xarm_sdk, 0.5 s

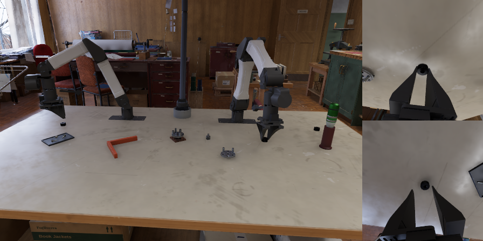R 188 -592 53, 2 1 -100, 88 47 2, 44. L 351 377 37, 17 1 -98, -12 99 -1, 25. Camera 1361 104 476, -94 -8 -35, -8 100 0
right.set_servo_cartesian([188.1, -592.0, 52.8, 178.7, -0.2, 117.8])
right.set_gripper_position(499)
left.set_servo_cartesian([351.5, 377.4, 37.2, -179.5, 10.1, -173.3])
left.set_gripper_position(279)

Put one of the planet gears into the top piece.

right.set_servo_cartesian([188.1, -592.2, 52.8, 178.7, -0.1, 117.8])
left.set_servo_cartesian([350.6, 377.2, 50.8, -179.5, 10.0, -173.3])
left.set_gripper_position(241)
